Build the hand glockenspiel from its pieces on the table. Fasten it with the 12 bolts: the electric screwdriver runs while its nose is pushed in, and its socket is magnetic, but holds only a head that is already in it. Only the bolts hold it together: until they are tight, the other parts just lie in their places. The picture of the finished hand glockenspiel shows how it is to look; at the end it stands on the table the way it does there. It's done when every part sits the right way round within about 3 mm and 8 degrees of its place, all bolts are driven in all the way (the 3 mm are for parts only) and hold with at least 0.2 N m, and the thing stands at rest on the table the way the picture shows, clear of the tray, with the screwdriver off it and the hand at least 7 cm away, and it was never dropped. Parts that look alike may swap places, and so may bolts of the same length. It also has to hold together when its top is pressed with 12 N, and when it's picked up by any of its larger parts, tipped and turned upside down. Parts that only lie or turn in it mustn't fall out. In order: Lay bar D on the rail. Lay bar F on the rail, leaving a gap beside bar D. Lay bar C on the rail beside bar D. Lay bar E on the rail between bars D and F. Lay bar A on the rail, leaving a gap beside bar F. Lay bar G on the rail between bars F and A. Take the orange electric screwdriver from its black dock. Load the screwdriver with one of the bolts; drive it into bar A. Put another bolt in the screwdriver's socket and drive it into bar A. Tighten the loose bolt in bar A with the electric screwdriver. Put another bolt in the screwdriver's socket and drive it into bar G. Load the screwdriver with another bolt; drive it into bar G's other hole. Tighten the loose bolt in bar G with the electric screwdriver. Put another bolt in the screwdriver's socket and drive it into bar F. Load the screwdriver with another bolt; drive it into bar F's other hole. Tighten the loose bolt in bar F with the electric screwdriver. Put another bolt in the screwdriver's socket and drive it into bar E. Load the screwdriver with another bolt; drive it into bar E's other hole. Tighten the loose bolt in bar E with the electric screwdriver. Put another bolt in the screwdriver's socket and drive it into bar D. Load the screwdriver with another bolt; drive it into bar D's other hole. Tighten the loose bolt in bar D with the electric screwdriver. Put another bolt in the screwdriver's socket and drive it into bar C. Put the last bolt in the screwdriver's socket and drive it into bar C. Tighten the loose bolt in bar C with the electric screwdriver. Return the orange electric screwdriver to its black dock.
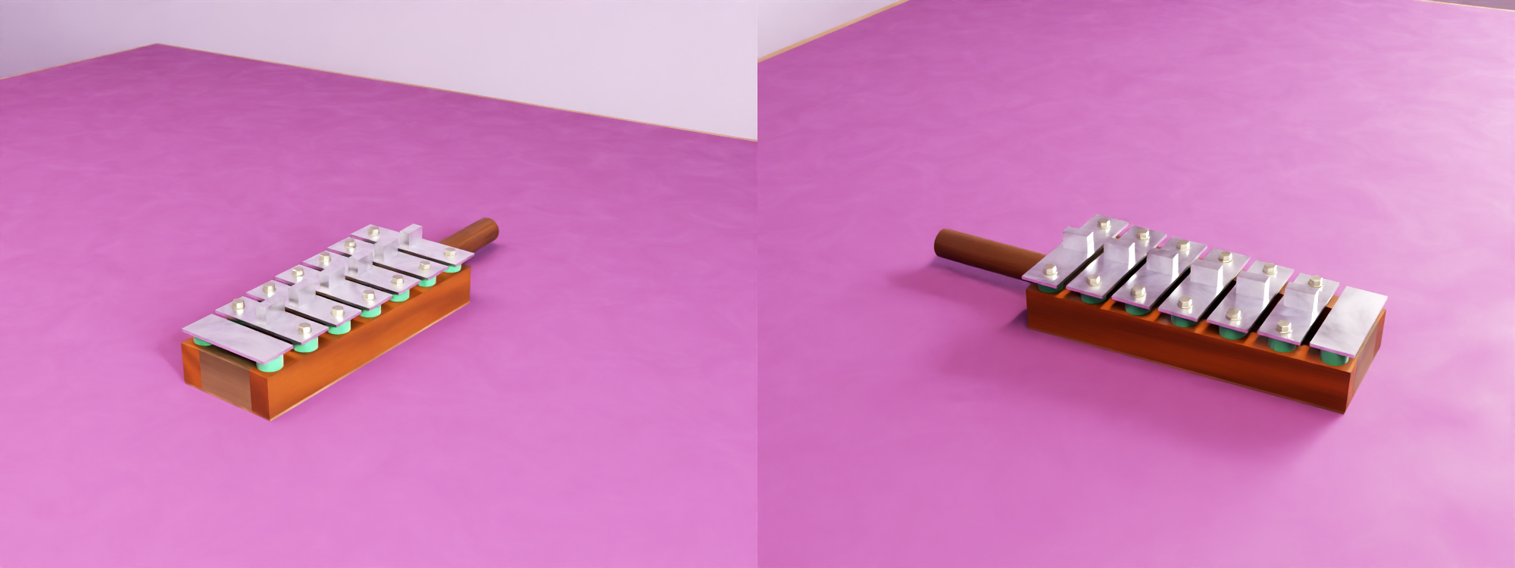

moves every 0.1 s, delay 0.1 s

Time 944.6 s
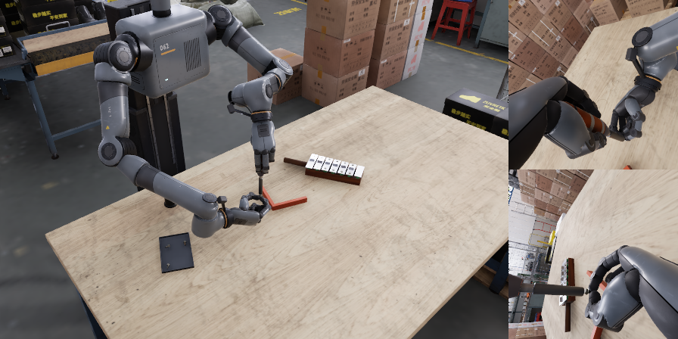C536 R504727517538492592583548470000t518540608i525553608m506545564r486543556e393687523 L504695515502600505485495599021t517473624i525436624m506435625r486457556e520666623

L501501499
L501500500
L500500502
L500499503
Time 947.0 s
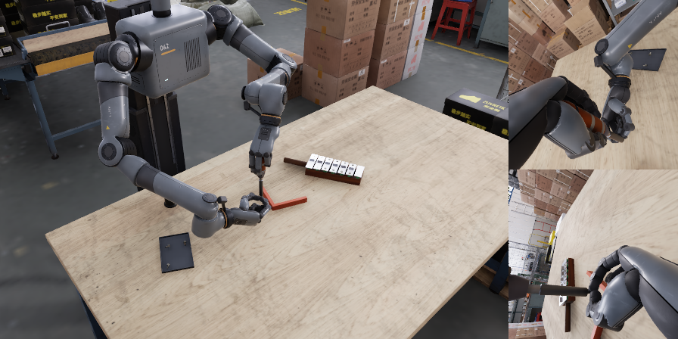C536 R504727517538492592583548470000t517541607i524552607m506545564r486543556e393687523 L504696516504600505532494595021t517473624i525436624m506435624r486457556e524661623

hold
hold
hold
hold
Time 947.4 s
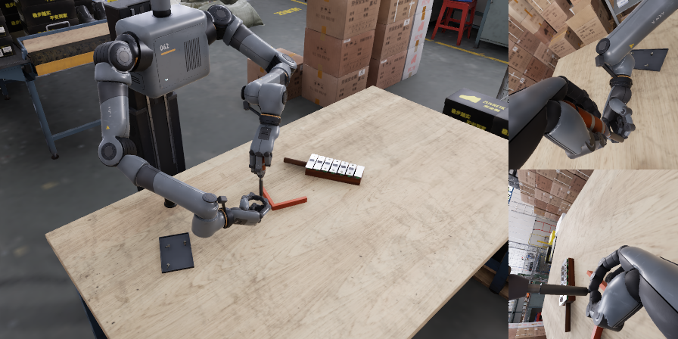C536 R504727517538492592583548470000t517541607i524552607m506545564r486543556e393687523 L504696516504600505532494595021t517473624i525436624m506435624r486457556e524661623

hold
hold
hold
hold
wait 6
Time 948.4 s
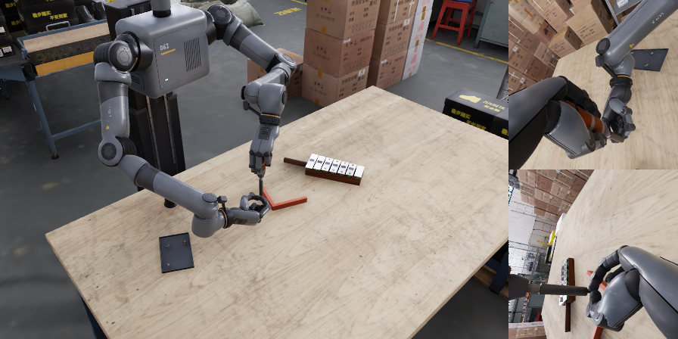C536 R504727517538492592583548470000t517541607i524552607m506545564r486543556e393687523 L504696516504600504531494595021t517473624i525436624m506435624r486457556e524661623

hold
Rt501503499
R500501500t501502499i500498500m500500501r500500501
R500503500
R500504500m500499502r500499502
R499505500m500499502r500499502
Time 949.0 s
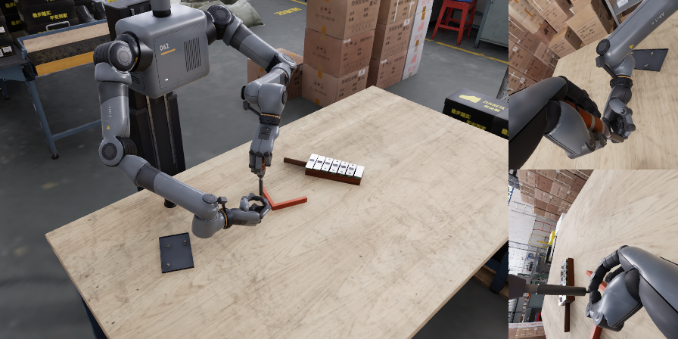C536 R504728517538492592583547470000t517541607i524552608m506545565r487542558e394687523 L504696516504600504531494595021t517473624i525436624m506435624r486457556e524661623

R499505499t500502499m500499502r500499502
R498504497i500499499m500500502
R497503494r500500501
R498502495r500500501
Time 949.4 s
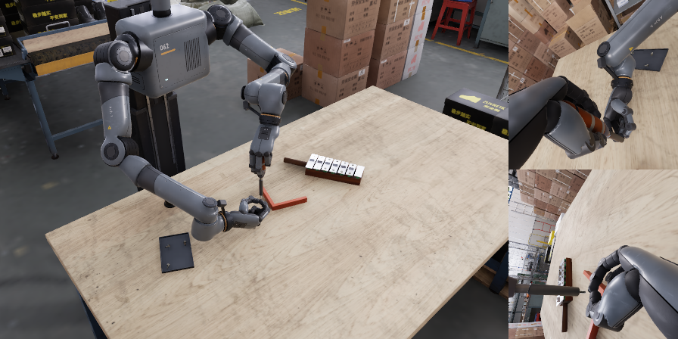C536 R503730515538492592583547470000t517541607i524552608m506544567r487541560e395687523 L504696516504600504531494595021t517473624i525436624m506435624r486457556e524661623

Ri500499500m500500501r500500501
R500499500
hold
hold
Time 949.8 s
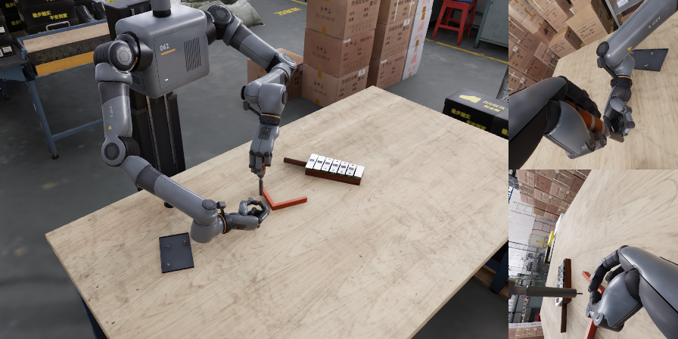C536 R503731514538492592583548470000t517541607i524552608m506544568r487541561e396686523 L504696516504600504531494595021t517473624i525436624m506435624r486457556e524661623

hold
hold
Rr500500501
hold
hold
Lt503468487
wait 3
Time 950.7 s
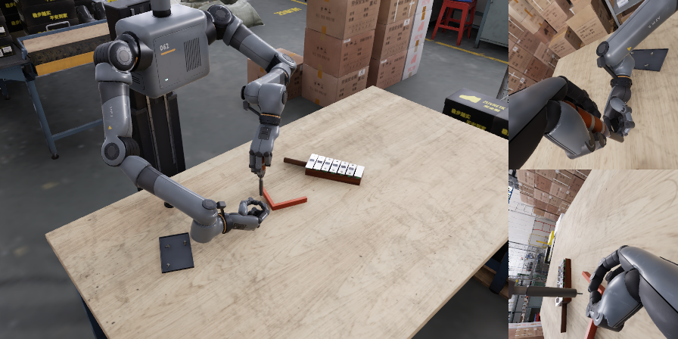C536 R503731514538492592583548470000t517541607i524552608m506544568r487541561e396686523 L504696516504600504531494595021t516473623i525436624m506435624r486457556e524661623

hold
Lt504468488
Rm500500501
hold
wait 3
